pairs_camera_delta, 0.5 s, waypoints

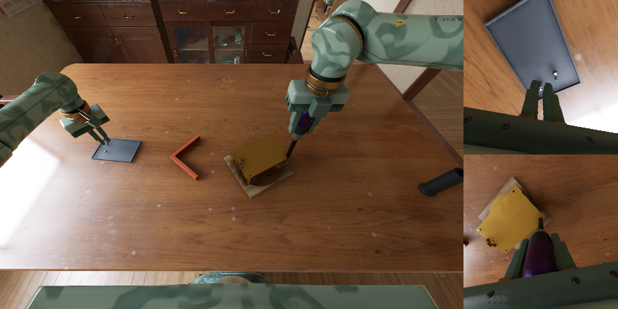R 177 -68 458, 0 57 82, 100 0 0, 34. L -458 -53 643, 0 57 82, -71 58 -40, 9. Base. Head 0 55. Camera 535, 0 -57 -82

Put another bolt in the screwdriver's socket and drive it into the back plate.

R: position x=+1 y=+2 z=+3 rotation rx=-0.2 ry=+0.2 rz=+0.2 grip=-34 | L: position x=+0 y=+0 z=+0 rotation rx=+0.0 ry=-0.1 rz=-0.1 grip=+1 | base forward=+0 left=+0 turn_left=+0.0
